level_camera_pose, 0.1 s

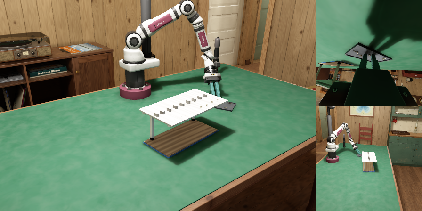R 293 552 1300, 12 71 -70, 99 0 17, 12. Camera 570, 0 41 91, 100 0 0
R573638575512571430599500517012

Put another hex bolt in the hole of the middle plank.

R574638575
